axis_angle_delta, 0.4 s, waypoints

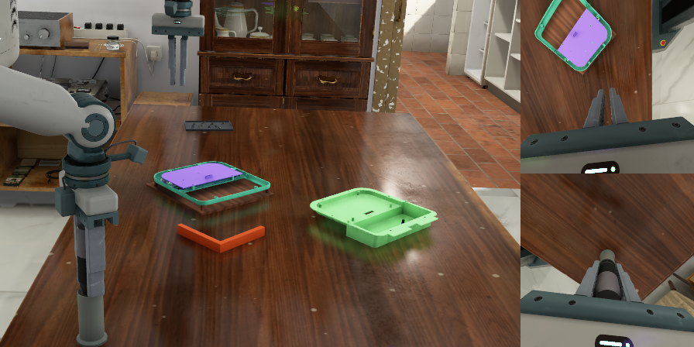R 380 -535 102, -1 1 -100, 48 -87 -1, 35. L 461 321 234, -1 0 -100, -100 2 1, 13. Base. Camera 574 -1575 654, 5 94 -33, 100 -4 4

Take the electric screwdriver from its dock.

right position: 0.1 -0.2 2.5; rotation: -0.17 -0.18 0.97 0.9; gripper: 2.5
left position: 0.0 0.0 0.0; rotation: 0.21 0.94 -0.27 0.3
base: 0.1 -0.1 0.0
